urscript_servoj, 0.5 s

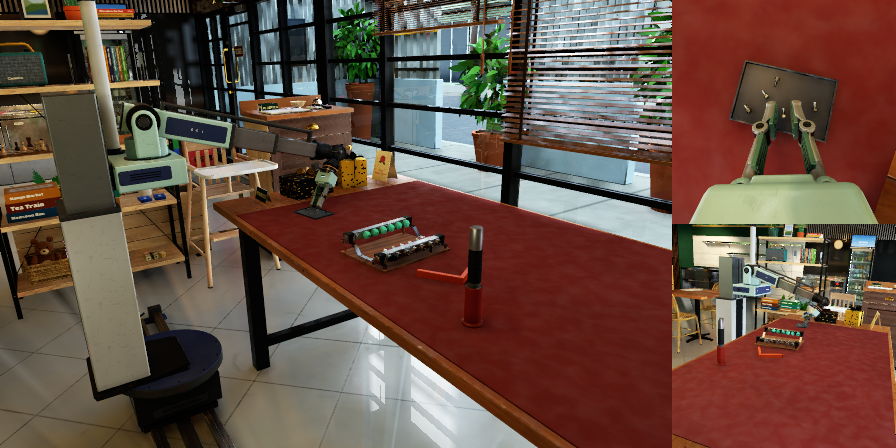R joints 6 75 150 149 -20 -109 -32, 644 -137 37, -58 -27 -77, -42 91 0, 17. Torso joints 685. Base. Camera -262 -1909 593, 46 83 -31, 87 -50 -4
servoj([0.1072, 1.3005, 0.150, 0.149, -0.3470, -1.9074, -0.5530])
rq_move(210)
set_torso([0.685])
set_base([0.000, 0.000, 0.0000])

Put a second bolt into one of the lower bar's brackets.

servoj([0.1063, 1.2900, 0.151, 0.150, -0.3493, -1.8944, -0.5557])
